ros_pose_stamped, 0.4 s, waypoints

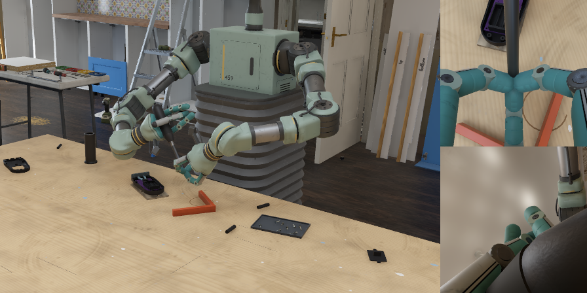R 454 37 276, -33 78 52, -94 -22 -27, 24, tips 0 26 136, 14 14 156, -13 7 154. L 497 76 100, -13 -76 -63, -91 -16 39, 0, tips 0 8 132, 6 -4 132, -6 -3 131. Base. Camera 1780 1125 689, -78 -56 -29, -59 81 3
right_pose: {position: {x: 0.4536, y: 0.0373, z: 0.2758}, orientation: {x: -0.445, y: 0.200, z: 0.640, w: 0.593}}
right_gripper: {position: 0.0243}
right_thumb: {thumb_x: 0.0000, thumb_y: 0.0260, thumb_z: 0.1358}
right_index: {index_x: 0.0140, index_y: 0.0139, index_z: 0.1560}
right_middle: {middle_x: -0.0132, middle_y: 0.0065, middle_z: 0.1542}
left_pose: {position: {x: 0.4970, y: 0.0758, z: 0.1002}, orientation: {x: 0.739, y: -0.520, z: 0.181, w: 0.388}}
left_gripper: {position: 0.0000}
left_thumb: {thumb_x: 0.0000, thumb_y: 0.0080, thumb_z: 0.1318}
left_index: {index_x: 0.0062, index_y: -0.0041, index_z: 0.1319}
left_middle: {middle_x: -0.0061, middle_y: -0.0030, middle_z: 0.1314}
base: {forward: 0.0000, left: 0.0000, turn_left: 0.000}

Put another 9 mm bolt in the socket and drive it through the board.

right_pose: {position: {x: 0.4531, y: 0.0350, z: 0.2779}, orientation: {x: -0.444, y: 0.193, z: 0.641, w: 0.596}}
right_gripper: {position: 0.0234}
right_thumb: {thumb_x: 0.0030, thumb_y: 0.0356, thumb_z: 0.1276}
right_index: {index_x: 0.0107, index_y: 0.0066, index_z: 0.1538}
right_middle: {middle_x: -0.0108, middle_y: 0.0019, middle_z: 0.1524}
left_pose: {position: {x: 0.4968, y: 0.0759, z: 0.1003}, orientation: {x: 0.739, y: -0.520, z: 0.181, w: 0.388}}
left_thumb: {thumb_x: 0.0000, thumb_y: 0.0054, thumb_z: 0.1297}
left_index: {index_x: 0.0030, index_y: -0.0015, index_z: 0.1291}
left_middle: {middle_x: -0.0032, middle_y: -0.0019, middle_z: 0.1292}
base: {forward: 0.0000, left: 0.0001, turn_left: 0.000}
